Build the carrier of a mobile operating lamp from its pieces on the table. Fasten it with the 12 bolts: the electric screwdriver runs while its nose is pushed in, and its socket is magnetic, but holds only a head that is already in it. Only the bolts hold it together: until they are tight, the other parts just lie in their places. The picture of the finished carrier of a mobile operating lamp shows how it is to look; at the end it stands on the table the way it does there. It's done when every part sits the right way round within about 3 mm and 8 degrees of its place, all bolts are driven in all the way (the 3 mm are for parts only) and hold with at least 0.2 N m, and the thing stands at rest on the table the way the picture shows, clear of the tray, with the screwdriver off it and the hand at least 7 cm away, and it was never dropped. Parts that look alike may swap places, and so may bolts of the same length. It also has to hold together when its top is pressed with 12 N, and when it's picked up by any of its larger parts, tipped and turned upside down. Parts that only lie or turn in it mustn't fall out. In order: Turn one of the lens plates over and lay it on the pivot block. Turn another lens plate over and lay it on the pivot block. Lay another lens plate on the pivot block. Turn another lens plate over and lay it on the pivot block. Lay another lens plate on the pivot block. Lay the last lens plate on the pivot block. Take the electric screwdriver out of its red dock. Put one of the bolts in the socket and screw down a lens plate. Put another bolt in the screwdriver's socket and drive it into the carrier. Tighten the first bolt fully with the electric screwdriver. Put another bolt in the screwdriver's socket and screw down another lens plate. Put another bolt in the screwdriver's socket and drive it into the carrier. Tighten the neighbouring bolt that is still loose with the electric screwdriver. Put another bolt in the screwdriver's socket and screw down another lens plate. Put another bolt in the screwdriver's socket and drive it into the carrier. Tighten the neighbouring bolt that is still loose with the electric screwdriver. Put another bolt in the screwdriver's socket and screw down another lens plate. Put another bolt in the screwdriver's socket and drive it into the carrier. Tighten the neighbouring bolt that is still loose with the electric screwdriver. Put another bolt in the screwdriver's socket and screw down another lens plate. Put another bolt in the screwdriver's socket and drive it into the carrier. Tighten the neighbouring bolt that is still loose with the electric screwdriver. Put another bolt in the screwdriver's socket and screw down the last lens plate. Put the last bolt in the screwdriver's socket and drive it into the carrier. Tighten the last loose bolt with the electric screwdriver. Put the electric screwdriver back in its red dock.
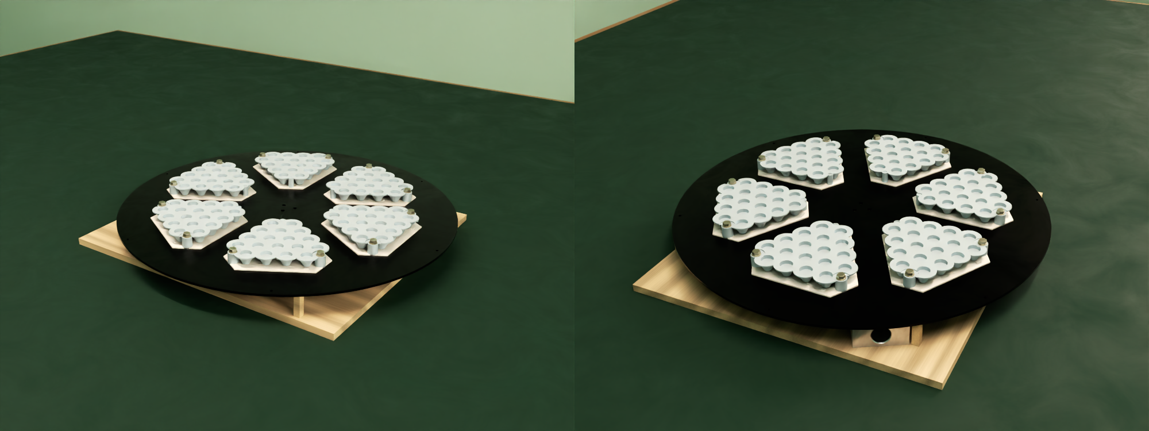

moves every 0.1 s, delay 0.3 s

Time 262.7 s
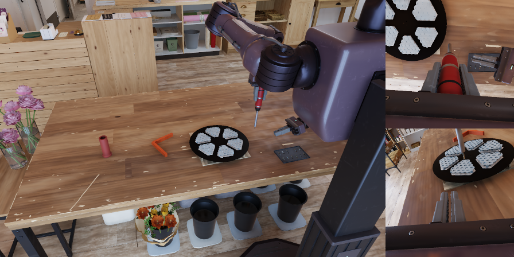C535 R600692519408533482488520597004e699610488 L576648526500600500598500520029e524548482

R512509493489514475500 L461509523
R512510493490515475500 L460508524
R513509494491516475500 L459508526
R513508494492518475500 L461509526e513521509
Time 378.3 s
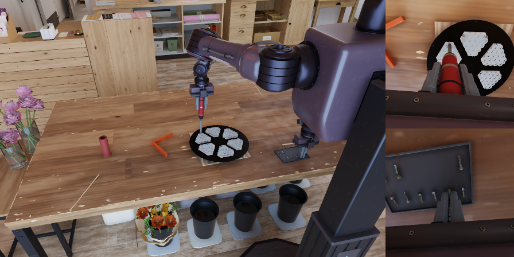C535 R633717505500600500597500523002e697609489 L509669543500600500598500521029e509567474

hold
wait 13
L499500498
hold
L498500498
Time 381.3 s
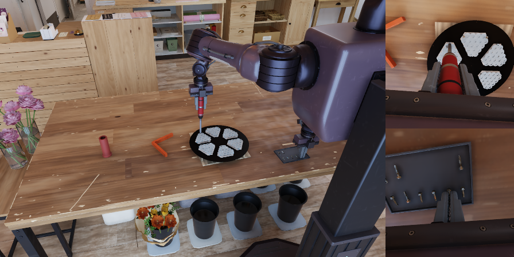C535 R633717505500600500597500523002e697609489 L508669543500600500598500521029e508567474

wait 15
R500496500
R500487499500499501500 L500501498
R496479501500496504500 L500502499
R490477503499490509500 L501503499
R484480505498484515500 L501504498
R480487507499480519500
R478491508501479521500
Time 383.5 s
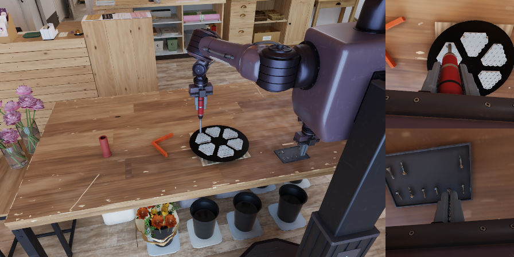C535 R633712505497600500597503525002e700607489 L508669543500600500598500521029e509567475

R478492508503479522500 L500503499
R477491507504480522500
R477490506505481522500
R477490506507481523500 L500503498
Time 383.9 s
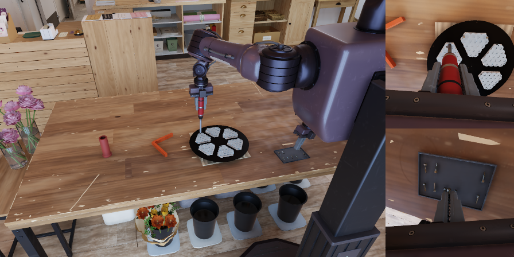C535 R624705508472596494582527551002e706602489 L508670543500600500598500521029e509568475

R478489506509482523500
R479488506510483523500 L500503498
R480488507511485523500
R480488507512486523500
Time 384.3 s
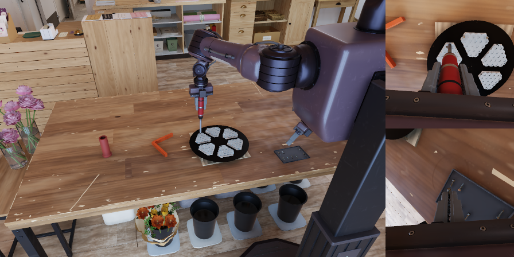C535 R615702511447584489554543572002e708602488 L508670543500600500598500521029e509568475

R480487507513487524500
R479487507514489524500
R479487507515491524500
R481487506516492523500
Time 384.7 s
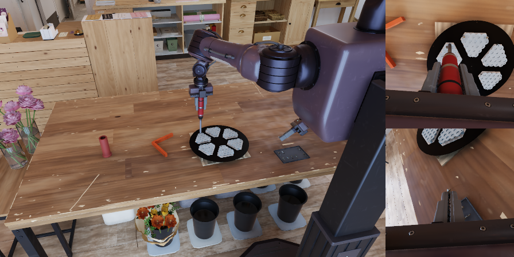C535 R606697514424563485518543589002e705604488 L508670543500600500598500521029e509568475

R483489505515494522500
R486491505513496519500
R490493504509497514500
R494495502506498509500
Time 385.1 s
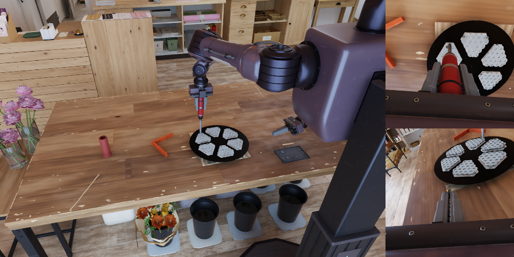C535 R596690518407532481487519597002e698610488 L508670543500600500598500521029e509568475

R497497501
hold
hold
hold
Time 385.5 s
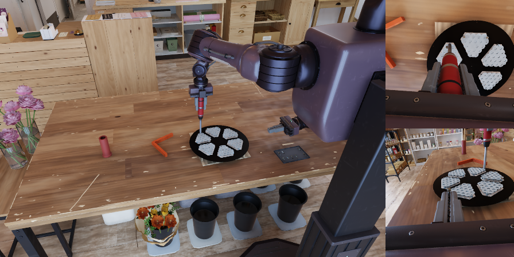C535 R591687520403513479479500598002e691615488 L508670543500600500598500521029e509568475

hold
hold
hold
hold
